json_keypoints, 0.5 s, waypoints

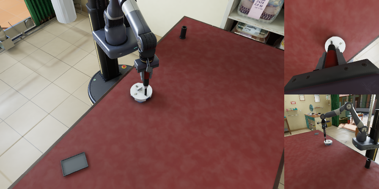R 589 -102 186, -1 0 -100, -17 -99 0, 31. Base. Camera 1190 -524 966, -52 34 -78, 55 84 0
{"arm": {"points": [589.7, -102.3, 305.7, 593.3, -77.1, 185.7, 584.5, -127.2, 185.7]}, "base": [0.0, 0.0, 0.000]}

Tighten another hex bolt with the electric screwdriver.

{"arm": {"points": [587.8, -101.4, 301.2, 589.0, -91.7, 181.2, 585.5, -111.4, 181.2]}, "base": [-0.1, 0.1, 0.000]}
